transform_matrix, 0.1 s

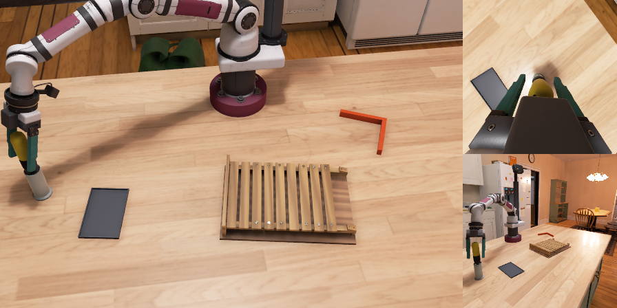R 305 -549 141, 24 -25 -94, -72 -69 0, 60. Camera 1131 -171 995, -67 9 -74, 13 99 0
matrix: 0.652 -0.720 0.238 0.305 -0.676 -0.694 -0.248 -0.549 0.344 0.001 -0.939 0.141; gripper: 0.060

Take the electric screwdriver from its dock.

matrix: 0.652 -0.720 0.238 0.305 -0.675 -0.694 -0.250 -0.549 0.345 0.002 -0.939 0.131
